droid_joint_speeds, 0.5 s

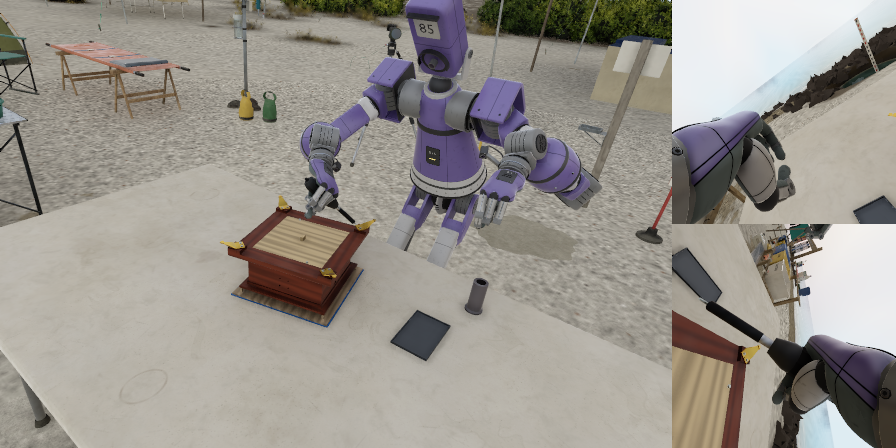R joints 85 16 -45 82 41 -57 -38, 694 -4 256, 66 -9 -75, 31 94 15, 0, tips 12 51 117, 20 32 117, 7 40 72, -10 38 69. L joints 66 63 -17 109 48 -71 31, 581 367 325, 34 2 -94, -94 -8 -34, 3, tips 18 -34 106, 18 -60 108, 6 -44 74, -10 -40 66. Torso joints 424. Base. Camera 1413 592 763, -71 -51 -49, -61 79 7

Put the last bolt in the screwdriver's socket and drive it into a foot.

[0.00, 0.00, 0.00, 0.00, 0.00, 0.00, 0.00, 1.00, 0.000, 0.000, 0.000, 0.000, 0.000, 0.000, 0.000, 0.000, 0.000, 0.000, 0.000, 0.000, 0.00, 0.00, 0.00, 0.00, 0.00, 0.00, 0.00, 0.97, 0.000, 0.000, 0.000, 0.000, 0.000, 0.000, 0.000, 0.000, 0.000, 0.000, 0.000, 0.000, 0.000, -0.074, -0.064, 0.001]
